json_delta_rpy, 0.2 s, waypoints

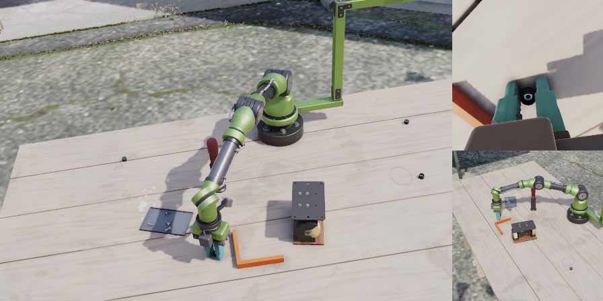R 522 -291 12, 0 0 -100, -50 -87 0, 20. Camera 1516 -245 1210, -77 2 -64, 11 99 -11

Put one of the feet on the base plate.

{"arm": {"position": {"x": -0.1, "y": 0.1, "z": -2.0}, "grip": 0.00}}
